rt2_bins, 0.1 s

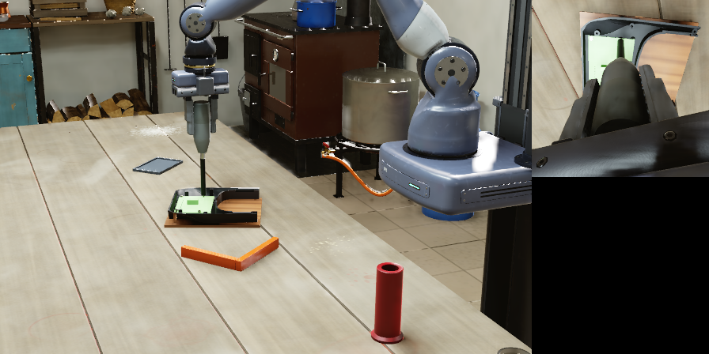R 517 -213 175, 0 0 -100, -100 0 0, 37. Base. Camera 999 1424 604, -34 -89 -30, -93 36 -1

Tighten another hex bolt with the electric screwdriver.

0 128 128 127 128 128 128 192 128 128 128
